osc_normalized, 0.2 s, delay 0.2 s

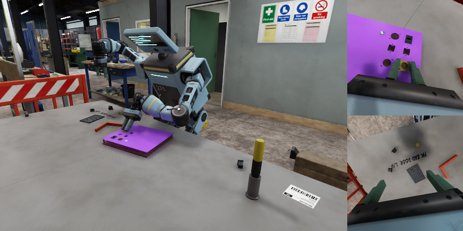R 404 -389 302, 0 0 -100, 0 100 0, 110. L 533 104 50, 70 20 -68, 28 -96 0, 27. Base. Camera 1138 1124 523, -66 -67 -32, -71 70 0

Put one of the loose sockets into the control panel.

[0.000, 0.000, 0.000, 0.000, 0.000, 0.000, -1.00, -0.002, 0.005, -0.006, 0.000, 0.000, 0.000, 1.00, 0.000, 0.000, 0.000]
